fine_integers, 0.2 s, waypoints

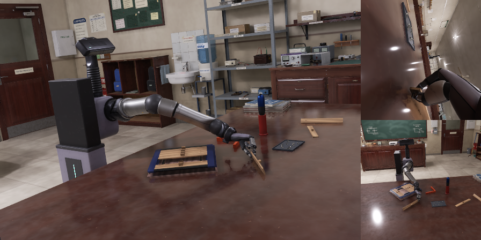R 143 -836 18, -28 -51 -81, 46 -81 35, 0, tips 12 31 105, 14 44 105, 6 38 54, -8 36 49. Base. Camera -1257 -1589 526, 76 61 -20, 60 -79 -11
14252,-83603,1843,25578,5404,-5542,0,1234,3118,10465,1380,4435,10542,554,3782,5439,-818,3554,4863,0,0,0

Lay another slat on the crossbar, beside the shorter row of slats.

16327,-78743,1843,26694,3205,-5116,73,1265,3791,10256,1466,3784,10291,555,3783,5428,-816,3558,4855,-1,-86,-4
